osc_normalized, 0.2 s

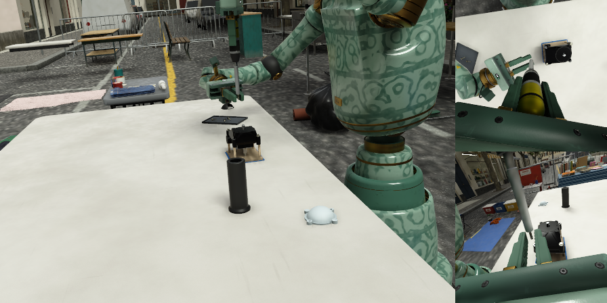R 471 -10 151, -25 95 -15, 97 26 0, 13. L 470 -1 319, 1 -1 -100, 34 94 0, 31. Base. Camera 680 1366 428, -11 -95 -31, -99 14 -8

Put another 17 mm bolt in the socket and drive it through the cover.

[0.013, -0.024, 0.003, 0.000, 0.000, 0.000, 0.76, -0.007, 0.015, 0.003, 0.000, 0.000, 0.000, 0.61, 0.000, 0.000, 0.000]
